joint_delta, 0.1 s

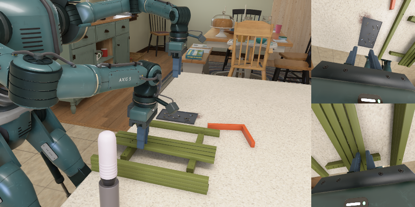R joints 79 19 -93 89 83 -84 69, 448 -37 48, -6 0 -100, 2 -100 0, 17. L joints 112 58 -114 101 100 -83 41, 459 305 171, 0 0 -100, 2 -100 0, 34. Torso joints 340. Base. Camera 698 -715 452, -28 89 -36, 95 31 2

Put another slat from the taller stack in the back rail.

R500498501495505497496515
